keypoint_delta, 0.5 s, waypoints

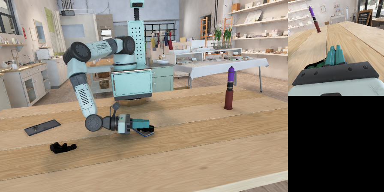R -8 342 696, 99 11 8, 8 0 -100, 7. Camera 392, -2 29 96, 100 6 0

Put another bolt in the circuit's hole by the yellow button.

R500502500500501496500501505
